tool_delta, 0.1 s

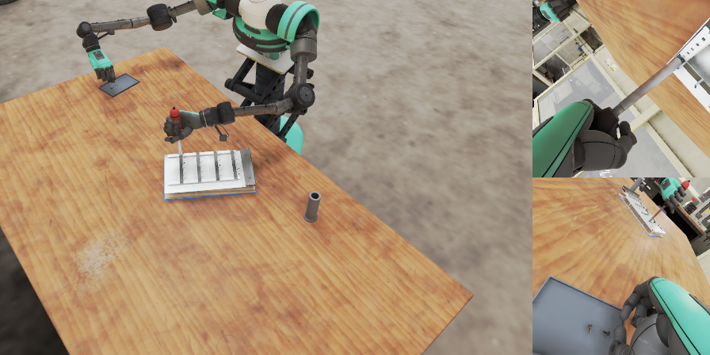R -606 1075 1502, 3 100 -9, 65 -9 -75, 2, tips 18 35 106, 18 59 108, 6 44 74, -10 40 66, -21 39 59. L -281 954 1026, -63 12 -77, 75 -16 -64, 0, tips 35 -64 103, 20 -38 67, 6 -36 67, -10 -32 62, -22 -31 61. Base. Camera 1115, 4 74 67, 100 -6 0

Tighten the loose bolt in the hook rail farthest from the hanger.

R499500501500500500499t500500500i500500500m500500500r500500500l500500500 L508499502500501500500t499499499i500492488m499490492r499490493l500492487 B500500500
